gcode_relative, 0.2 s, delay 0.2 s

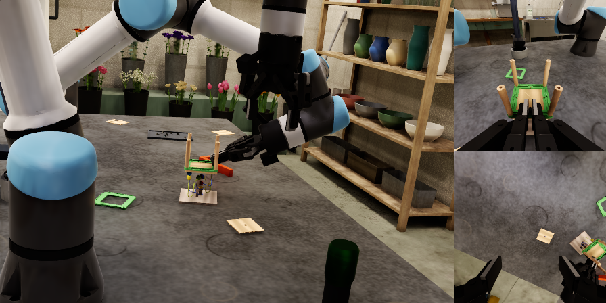R 431 -281 250, 0 0 -100, -50 87 0, 85. L 421 -37 105, -87 22 -44, 25 97 -1, 5. Camera 67 -1169 439, 30 92 -26, 95 -28 10

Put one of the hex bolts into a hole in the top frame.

T2 G91 G1 X0.5 Y-0.4 Z-1.0 A0.0 B0.0 C0.0 S0.0
